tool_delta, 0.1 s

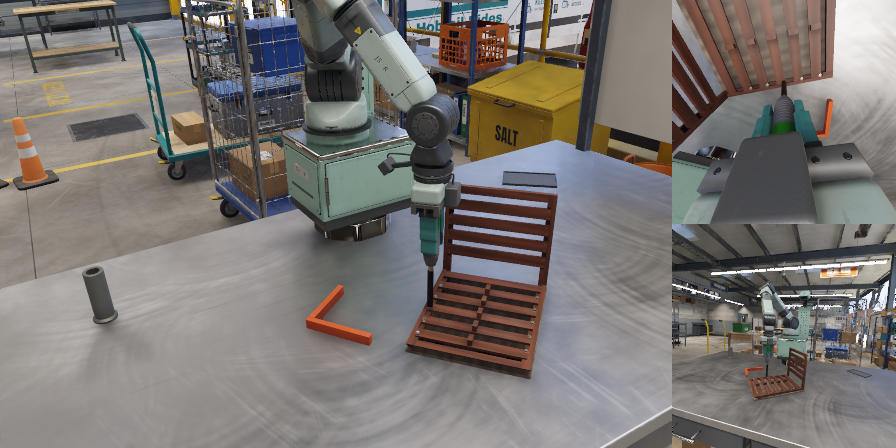R 144 493 905, 1 100 -1, -40 0 -92, 29. Camera 656, -3 44 90, 100 6 0

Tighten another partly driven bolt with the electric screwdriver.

R500500503500500500471
